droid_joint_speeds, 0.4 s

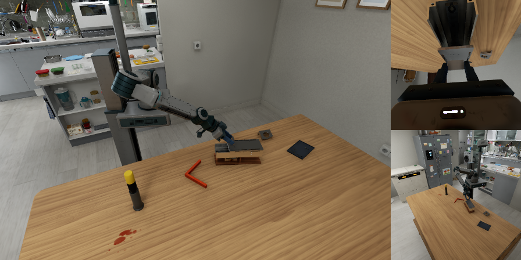R joints 99 68 63 121 43 -16 64, 492 -332 145, 74 -4 -67, 4 100 -1, 40. Torso joints 572. Base. Camera 246 -1139 811, 6 81 -59, 100 -9 -2

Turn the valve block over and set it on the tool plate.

[0.01, 0.12, 0.01, -0.02, -0.09, -0.05, 0.00, 0.72, 0.000, 0.000, 0.000, 0.000]
